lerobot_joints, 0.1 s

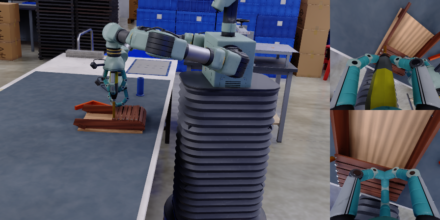R joints 95 13 -104 85 -107 86 -24, 527 5 71, 1 10 -99, -34 -94 -10, 0, tips 0 -6 132, 5 2 132, -6 4 132. L joints 107 28 -100 89 -108 105 -9, 537 136 191, 0 -2 -100, 82 -57 1, 27, tips 0 20 145, 19 -12 145, -18 -11 144. Torso joints 273. Base. Camera 491 1696 652, -11 -94 -33, -99 10 5
{"right_j1.pos": 95.4, "right_j2.pos": 12.6, "right_j3.pos": -103.9, "right_j4.pos": 84.8, "right_j5.pos": -107.0, "right_j6.pos": 85.7, "right_j7.pos": -24.5, "right_grip.pos": 0, "right_thumb_x.pos": 0.0, "right_thumb_y.pos": -6.0, "right_thumb_z.pos": 131.7, "right_index_x.pos": 5.5, "right_index_y.pos": 2.4, "right_index_z.pos": 131.6, "right_middle_x.pos": -6.1, "right_middle_y.pos": 3.9, "right_middle_z.pos": 132.1, "left_j1.pos": 107.1, "left_j2.pos": 28.1, "left_j3.pos": -100.4, "left_j4.pos": 89.1, "left_j5.pos": -108.2, "left_j6.pos": 105.4, "left_j7.pos": -8.8, "left_grip.pos": 19, "left_thumb_x.pos": 0.0, "left_thumb_y.pos": 20.4, "left_thumb_z.pos": 144.6, "left_index_x.pos": 19.4, "left_index_y.pos": -11.9, "left_index_z.pos": 145.1, "left_middle_x.pos": -17.7, "left_middle_y.pos": -11.4, "left_middle_z.pos": 144.2, "t1.pos": 272.8, "forward.pos": 0.0, "left.pos": 0.0, "turn_left.pos": 0.0}

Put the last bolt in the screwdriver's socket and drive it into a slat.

{"right_j1.pos": 95.4, "right_j2.pos": 12.6, "right_j3.pos": -103.9, "right_j4.pos": 84.8, "right_j5.pos": -107.0, "right_j6.pos": 85.7, "right_j7.pos": -24.5, "right_grip.pos": 0, "right_thumb_x.pos": 0.0, "right_thumb_y.pos": 0.9, "right_thumb_z.pos": 126.6, "right_index_x.pos": -4.3, "right_index_y.pos": -2.6, "right_index_z.pos": 124.3, "right_middle_x.pos": 3.9, "right_middle_y.pos": -2.3, "right_middle_z.pos": 124.0, "left_j1.pos": 107.3, "left_j2.pos": 28.1, "left_j3.pos": -100.4, "left_j4.pos": 89.0, "left_j5.pos": -108.2, "left_j6.pos": 105.5, "left_j7.pos": -8.8, "left_grip.pos": 8, "left_thumb_x.pos": 2.0, "left_thumb_y.pos": 0.4, "left_thumb_z.pos": 134.6, "left_index_x.pos": -15.5, "left_index_y.pos": 8.2, "left_index_z.pos": 117.1, "left_middle_x.pos": 9.3, "left_middle_y.pos": -1.4, "left_middle_z.pos": 128.3, "t1.pos": 272.9, "forward.pos": 0.1, "left.pos": 0.2, "turn_left.pos": 0.0}
